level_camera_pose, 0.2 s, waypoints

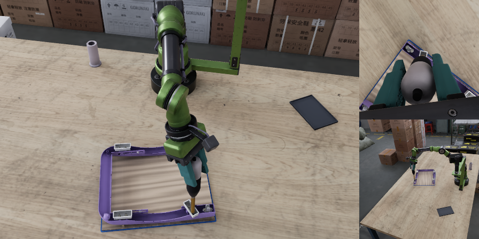R 39 746 555, 25 95 -18, -60 0 -80, 37. Camera 961, 0 71 70, 100 0 0
R510686389525595482440500420037

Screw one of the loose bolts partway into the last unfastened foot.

R510686389528595487459500409000
